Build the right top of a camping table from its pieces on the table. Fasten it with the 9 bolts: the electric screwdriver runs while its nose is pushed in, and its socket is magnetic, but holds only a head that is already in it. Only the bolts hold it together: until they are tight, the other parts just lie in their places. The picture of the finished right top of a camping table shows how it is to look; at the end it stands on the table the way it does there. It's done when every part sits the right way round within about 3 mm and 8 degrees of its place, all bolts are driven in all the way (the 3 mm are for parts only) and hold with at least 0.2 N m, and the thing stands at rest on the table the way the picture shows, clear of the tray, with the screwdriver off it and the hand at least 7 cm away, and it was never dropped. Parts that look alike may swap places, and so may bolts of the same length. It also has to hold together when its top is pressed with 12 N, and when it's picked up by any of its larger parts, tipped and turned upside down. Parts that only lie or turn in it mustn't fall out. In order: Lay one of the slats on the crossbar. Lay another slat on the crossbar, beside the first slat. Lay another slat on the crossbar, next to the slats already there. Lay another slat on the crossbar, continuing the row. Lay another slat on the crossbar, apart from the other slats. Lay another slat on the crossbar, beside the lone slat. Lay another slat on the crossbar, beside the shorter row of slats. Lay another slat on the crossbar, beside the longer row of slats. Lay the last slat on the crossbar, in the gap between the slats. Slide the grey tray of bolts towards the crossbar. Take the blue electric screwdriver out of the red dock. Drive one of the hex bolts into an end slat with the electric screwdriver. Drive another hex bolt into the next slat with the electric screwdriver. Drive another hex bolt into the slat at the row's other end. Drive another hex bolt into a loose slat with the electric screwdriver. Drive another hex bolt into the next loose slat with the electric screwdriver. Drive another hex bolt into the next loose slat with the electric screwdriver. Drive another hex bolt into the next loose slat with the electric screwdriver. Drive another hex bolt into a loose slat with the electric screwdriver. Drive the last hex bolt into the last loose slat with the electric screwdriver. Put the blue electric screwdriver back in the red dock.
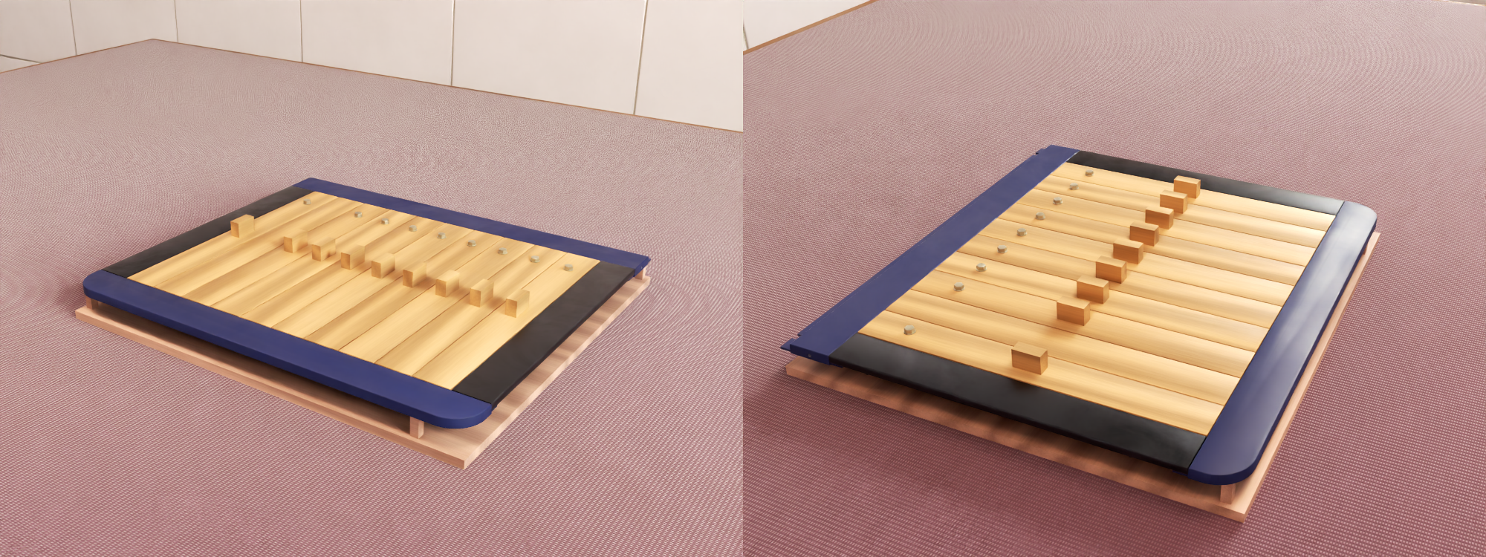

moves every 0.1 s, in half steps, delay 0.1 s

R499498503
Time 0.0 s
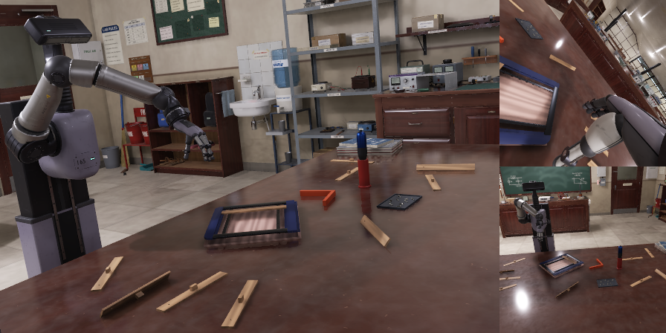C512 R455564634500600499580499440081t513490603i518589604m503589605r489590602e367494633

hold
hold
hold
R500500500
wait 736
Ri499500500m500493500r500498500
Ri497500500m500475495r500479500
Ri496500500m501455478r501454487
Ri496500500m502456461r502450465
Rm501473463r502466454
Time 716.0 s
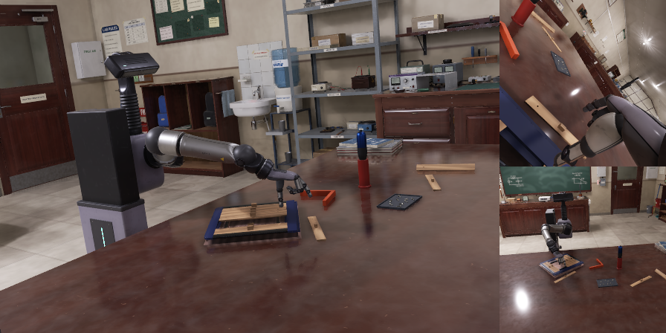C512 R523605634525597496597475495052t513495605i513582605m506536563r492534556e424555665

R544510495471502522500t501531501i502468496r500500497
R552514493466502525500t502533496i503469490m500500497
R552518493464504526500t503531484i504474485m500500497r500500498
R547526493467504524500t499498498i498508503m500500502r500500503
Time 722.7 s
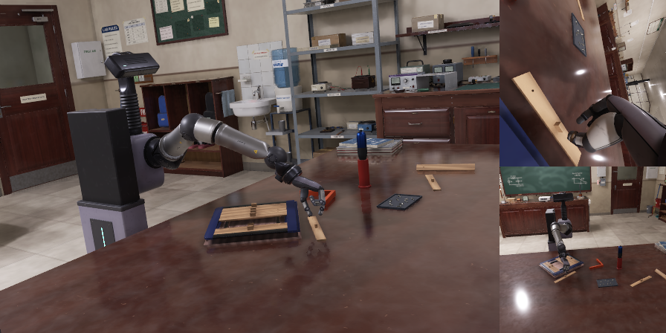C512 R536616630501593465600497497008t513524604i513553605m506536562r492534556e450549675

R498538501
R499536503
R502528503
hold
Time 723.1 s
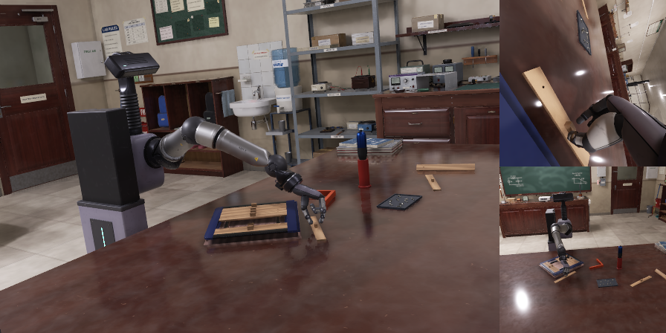C512 R536623630502593464600497497008t513524604i513553605m506536562r492534556e452552674

hold
hold
hold
Rt500505500i501495500
hold
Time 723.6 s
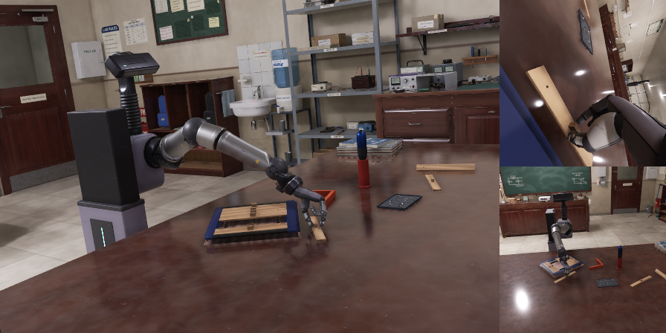C512 R536624630502593464600496497008t513524604i513553605m506536562r492534556e452552674

Rt500505500i501494500
Rt500505500i500494500
Rt500505500i500495500
Rt500501499i500497499
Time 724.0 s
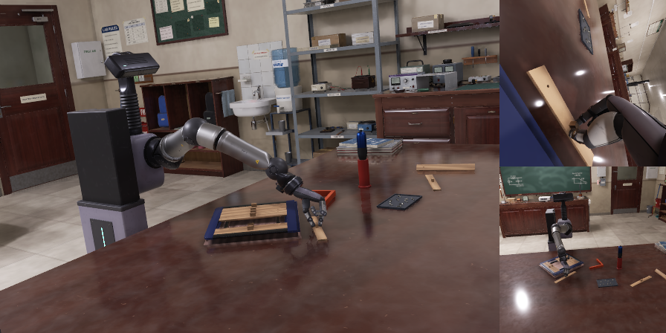C512 R536624630502593464600496497000t513530605i513547606m506536562r492534556e452552674

Rt501505498i501494497m500500499r500500499
R498500501t501510496i502490495m500500497r500500497
Rt501513496i502489496
Rt501512496m500500497
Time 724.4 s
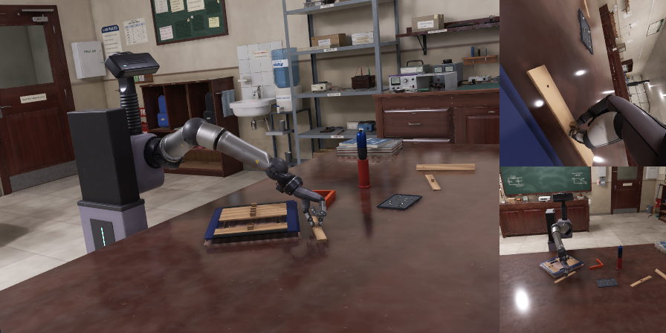C512 R536624630502593464600497497000t513530604i514546605m506536561r492534554e452552674

R499498503m500500497r500500498
Rr500500498
Ri502489495m500500497r500500498
Rr500500498
Rm500500497r500500498
Rr500500498
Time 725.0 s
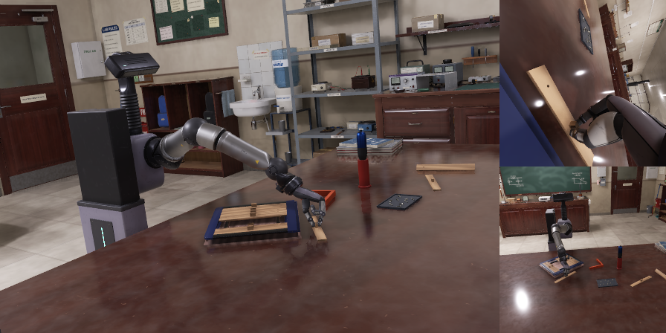C512 R536624630502593464600497497000t513531604i514546605m506537556r492534551e452552674

Rm500500498r500501498
R499494503m500501498
R499484503
R499470503r500501499
